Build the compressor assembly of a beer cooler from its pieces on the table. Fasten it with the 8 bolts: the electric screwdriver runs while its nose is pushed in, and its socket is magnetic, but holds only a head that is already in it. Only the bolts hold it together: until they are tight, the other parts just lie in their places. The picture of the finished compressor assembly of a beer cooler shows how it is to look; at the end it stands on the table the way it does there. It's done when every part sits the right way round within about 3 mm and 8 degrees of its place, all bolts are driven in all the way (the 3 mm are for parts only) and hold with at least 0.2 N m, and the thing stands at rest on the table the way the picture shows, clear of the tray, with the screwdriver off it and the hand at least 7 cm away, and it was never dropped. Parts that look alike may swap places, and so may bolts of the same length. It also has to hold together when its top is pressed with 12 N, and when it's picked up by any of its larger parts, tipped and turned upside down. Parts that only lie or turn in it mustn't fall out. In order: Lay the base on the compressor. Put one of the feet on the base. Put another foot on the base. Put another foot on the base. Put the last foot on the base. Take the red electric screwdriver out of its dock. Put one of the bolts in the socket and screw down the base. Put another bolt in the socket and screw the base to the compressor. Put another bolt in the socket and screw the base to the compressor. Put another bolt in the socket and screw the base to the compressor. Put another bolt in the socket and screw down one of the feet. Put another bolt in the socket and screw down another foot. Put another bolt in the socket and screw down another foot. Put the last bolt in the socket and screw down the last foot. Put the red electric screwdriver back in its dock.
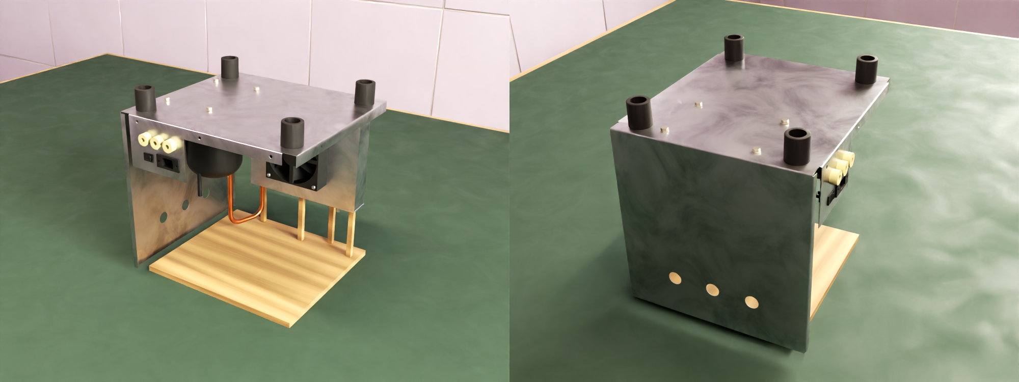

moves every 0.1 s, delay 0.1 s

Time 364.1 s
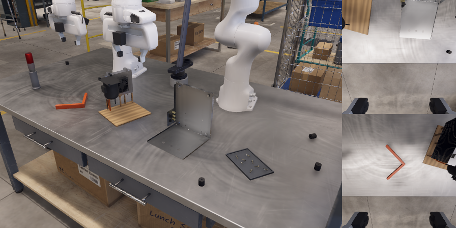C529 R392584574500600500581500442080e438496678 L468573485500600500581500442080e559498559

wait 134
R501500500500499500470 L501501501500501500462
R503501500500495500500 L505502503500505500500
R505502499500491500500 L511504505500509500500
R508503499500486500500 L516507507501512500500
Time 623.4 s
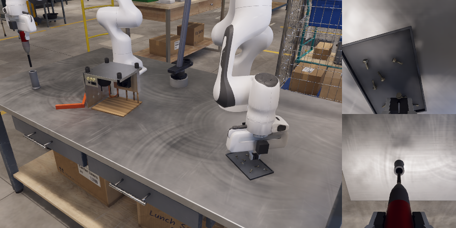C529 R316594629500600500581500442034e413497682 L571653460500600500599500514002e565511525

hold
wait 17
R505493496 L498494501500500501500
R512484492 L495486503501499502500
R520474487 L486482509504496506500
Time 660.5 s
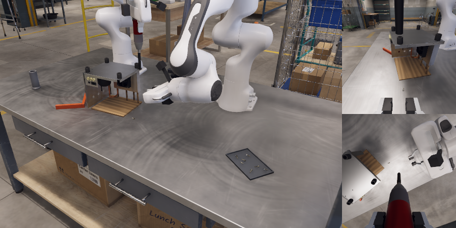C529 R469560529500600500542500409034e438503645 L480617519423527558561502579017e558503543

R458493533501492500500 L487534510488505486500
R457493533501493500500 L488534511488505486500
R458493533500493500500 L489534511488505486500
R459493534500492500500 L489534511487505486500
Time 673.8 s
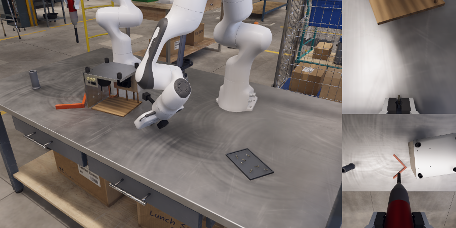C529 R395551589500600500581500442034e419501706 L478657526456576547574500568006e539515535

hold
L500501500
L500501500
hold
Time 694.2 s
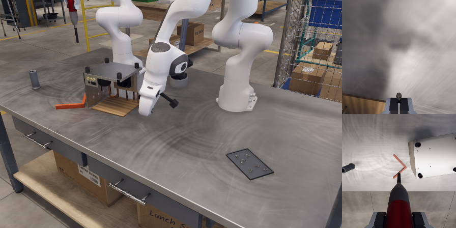C529 R395551589500600500581500442034e419501706 L478643525481597514476509403002e549505544

L500494499508484503500
L500493498508484503500
L500493498509485503500
L501493499509485502500
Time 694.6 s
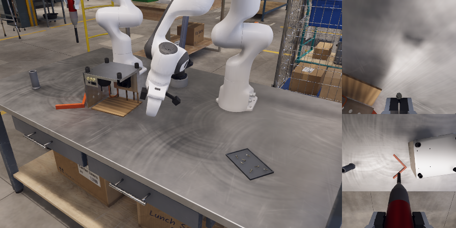C529 R395551589500600500581500442034e419501706 L478641525472594519500520402002e554504542

L501493499510485502500
L500493498510485502500e507498501
L500493498511485502500
L500492498510485501500
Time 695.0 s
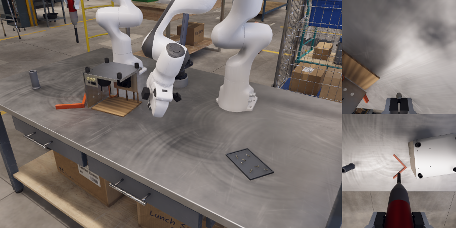C529 R395551589500600500581500442034e419501706 L478638524464590526521535409002e558504541

L501493498511486501500
L501493498511486501500
L501493497511486501500
R503496497 L500493498512486501500
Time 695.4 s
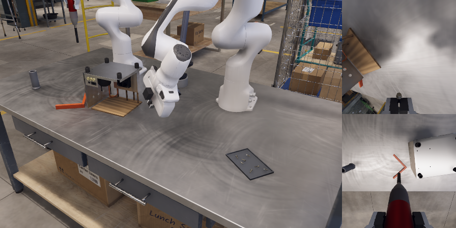C529 R395551589500600500581500442034e419501706 L479634524456585531540549422002e560503542

R510491492 L501493498512487500500
R518484486 L501493499512487500500
R525478480 L501492498513487500500
R531475475 L501492498513487500500
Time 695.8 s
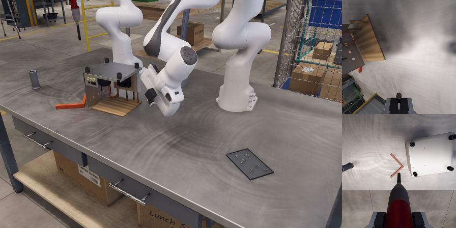C529 R400546585500600500581500442034e420500704 L479632523449578536554562443002e562502544

R534477471 L501493498513488500500
R536482470 L501493499514489500500
R537490469 L501493498514489499500
R538495469 L501492498514489499500
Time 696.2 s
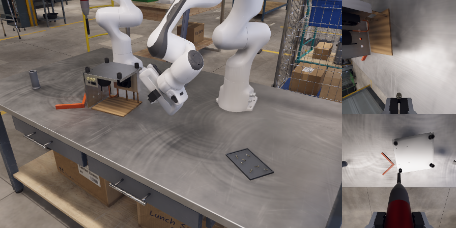C529 R415537572500600500581500442034e422497692 L479628522443571542563571467002e563501546

R538499469 L501493499514489499500
R538499470 L501493498515489499500
R538499470 L501493498515490499500
R539499469 L501493498515490498500
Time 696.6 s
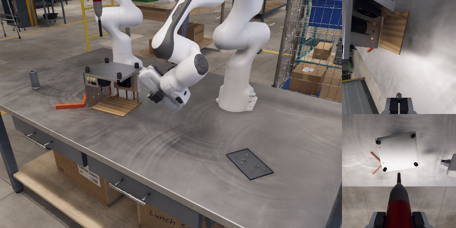C529 R431537559500600500581500442034e426495679 L480625522437562546568573494002e564500547

R539500469500500500500 L501493498515490498500
R538503469 L501493498515491498500
R538507468 L501492498516491498500e508502493
R536513469 L501492497516492498500
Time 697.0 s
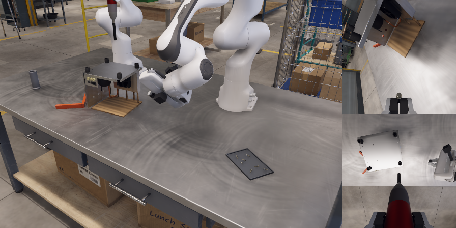C529 R448538545500600501581501442034e431496664 L480622521432554549570569521002e565500546

R534520471 L501492498516492499500
R530526474 L501493498516492498500
R528530477 L501493498517493498500
R524527481 L501493498517493498500
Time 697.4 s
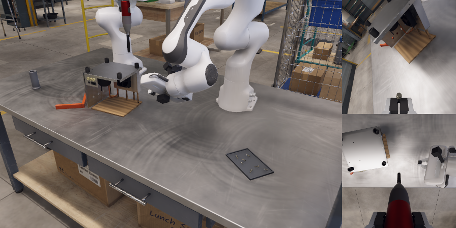C529 R462547533500600501581501442034e436500650 L481619520427545552568558545002e568501544

R518521486 L501493498517494497500
R510513491 L501492498517494497500
R504505496500500500500 L501492498517494498500
L501493498516495498500
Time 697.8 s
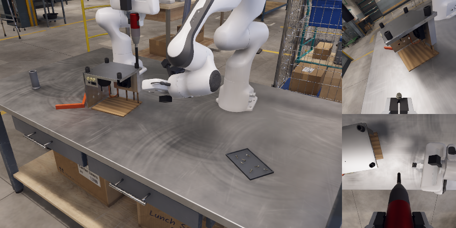C529 R469556527500600500581500442034e439504643 L481615519424534555565540565002e571502541

L501493498517495497500
L501493498518496497500
L501493498517496497500
L499494499516497497500
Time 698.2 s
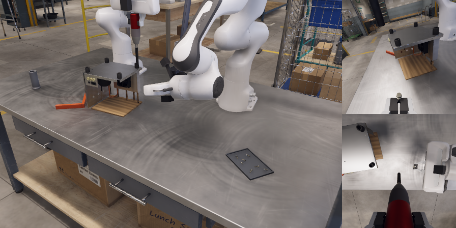C529 R469555527500600501581500442034e439504643 L481612518421523557561518577002e573503537

L496495501515497497500
L493497504511498498500
L488499509505499500500
L487501509
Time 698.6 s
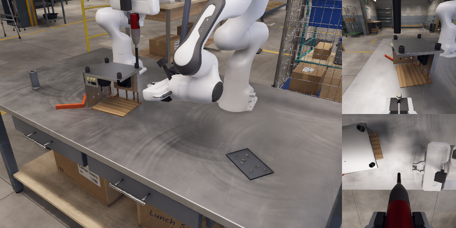C529 R468555527500600501581500442034e439504643 L479611519420516558558500581002e575505534

L493501505
hold
hold
hold
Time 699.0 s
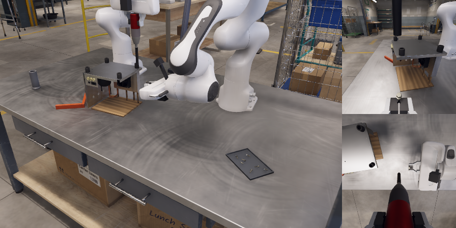C529 R468555527500600501581501442034e439504643 L477611521420515557558501581002e574506533

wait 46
R501498500
R504495498
R510498494
R518509488e511509486
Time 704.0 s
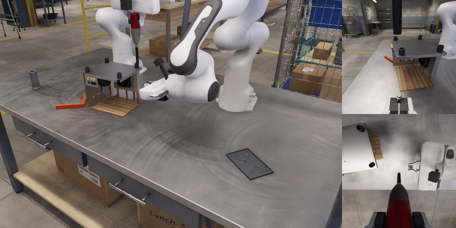C529 R469555527500600501581500442034e439504642 L477611521420515558558501581002e574506533

R521518486
R516520490
R508517495
R503516499
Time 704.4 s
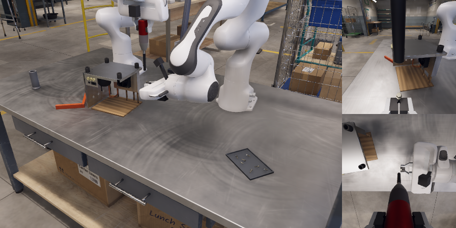C529 R476561522500600501581501442034e443508636 L476611521420515558558501581002e574506533

R500512500 L500500500
hold
hold
hold
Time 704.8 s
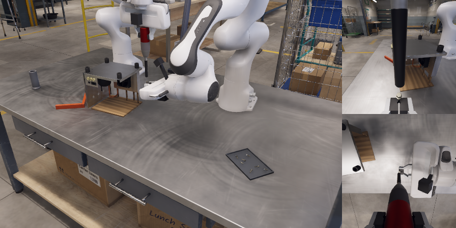C529 R477566522500600501581501442034e443508636 L477611521420515557558501581002e574506533

R500499501
hold
hold
hold
hold
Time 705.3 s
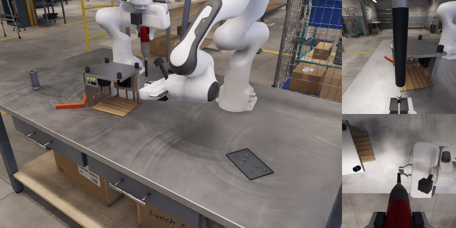C529 R477566522500600501581500442034e443508636 L477611521420515558558501581002e574506533

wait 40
R500500499500502500500
R500501499500505500500
R500502500500509500500
R500503500500513500500
R500504499500515500500
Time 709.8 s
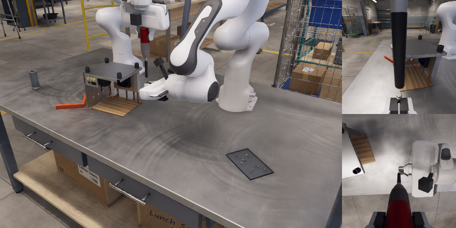C529 R477567522500600501576501436034e443508636 L477611521420515558558501581002e574506533

R500505499500516500500
R501504500500516500500
R501504499500516500500
R501503499500515500500
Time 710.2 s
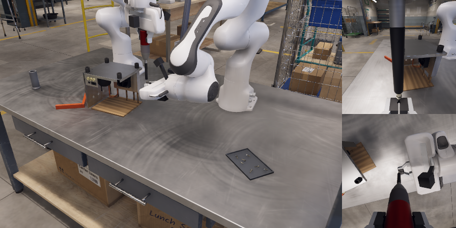C529 R477569521500600501559500419034e444508636 L477611521420515558558501581002e574506533

R501503500500515500500
R500501500500512500500
R499501500500508500500
R499500500500491500500
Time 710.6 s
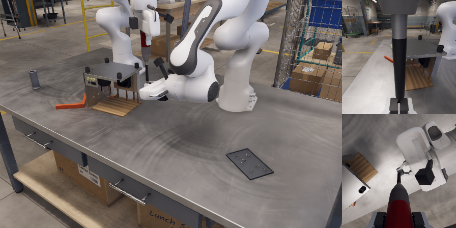C529 R478570521500600501540501408034e444509636 L477611521420515558558501581002e574506533

R500500500500467500500
R500499500500452500500
R500500501500449500500
R500500501500449500500
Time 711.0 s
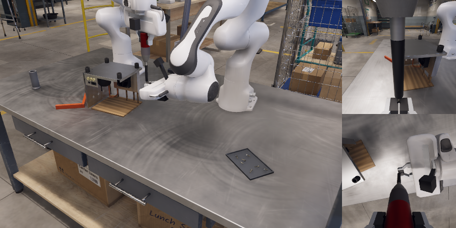C529 R477571521500600501573501431034e444509635 L477611521420515558558501581002e574506533

R500500501500449500500
R499500500500476500500
R500499500500519500500
R500499499500546500500
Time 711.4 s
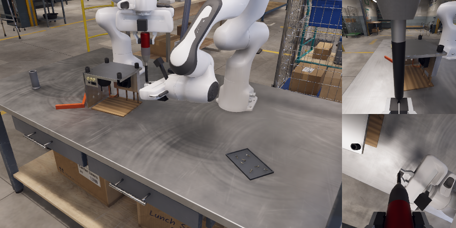C529 R477571522499600501599501487034e442508635 L476611521420515558558501581001e574506533

R501498499500552500500
R500499499500552500500
R501499500500551500500
R500499500500537500500
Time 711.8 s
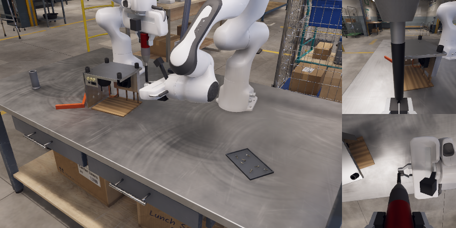C529 R477571521500600501564501423034e443509635 L477611521420515558558501581002e574506533

R500499500500516500500
hold
hold
hold
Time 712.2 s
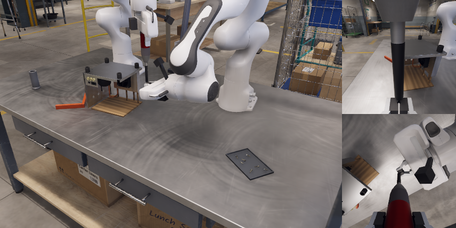C529 R477571521500600501535501406034e444509636 L477611521420515558558501581002e574506533

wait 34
L500500500500500500514
L500500500500500500510
hold
hold
hold
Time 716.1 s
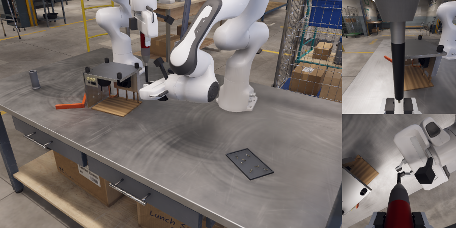C529 R477571521500600501535501406034e444509636 L477611521420515558558501581013e574506533

hold
R500498500
R500494500
R500491501
R500490501
